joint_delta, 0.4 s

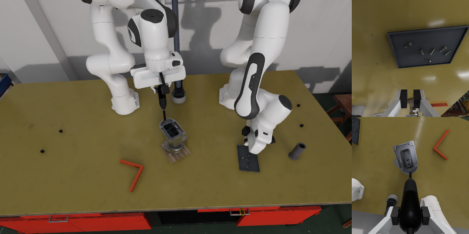R joints 6 -30 32 134 16 72 14, 366 -73 394, 0 -1 -100, 26 -97 1, 33. L joints 6 5 -2 156 48 26 -144, 435 325 90, -1 -32 -95, 97 -21 7, 9. Camera 969 -6 884, -67 -2 -74, 2 100 -4

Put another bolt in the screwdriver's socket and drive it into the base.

R500500500499500501500490 L552537454506405422330501
